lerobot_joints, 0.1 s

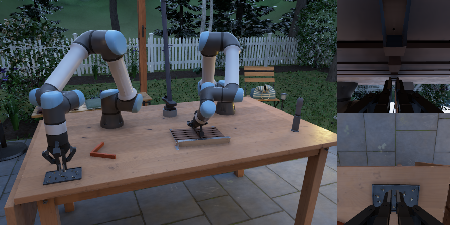R joints -36 30 93 123 90 -36, 659 -685 80, 1 0 -100, 0 -100 0, 8. L joints 28 32 98 83 74 13, 335 45 39, -76 10 -64, -13 -99 0, 7. Camera 1639 -570 612, -90 31 -32, 32 95 1
{"right_j1.pos": -35.9, "right_j2.pos": 29.6, "right_j3.pos": 93.4, "right_j4.pos": 123.1, "right_j5.pos": 90.1, "right_j6.pos": -36.0, "right_grip.pos": 9, "left_j1.pos": 28.0, "left_j2.pos": 32.3, "left_j3.pos": 98.3, "left_j4.pos": 82.7, "left_j5.pos": 73.7, "left_j6.pos": 13.4, "left_grip.pos": 8}

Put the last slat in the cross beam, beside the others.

{"right_j1.pos": -35.9, "right_j2.pos": 29.6, "right_j3.pos": 93.3, "right_j4.pos": 123.1, "right_j5.pos": 90.1, "right_j6.pos": -36.0, "right_grip.pos": 10, "left_j1.pos": 28.0, "left_j2.pos": 32.3, "left_j3.pos": 98.3, "left_j4.pos": 82.7, "left_j5.pos": 73.7, "left_j6.pos": 13.4, "left_grip.pos": 30}
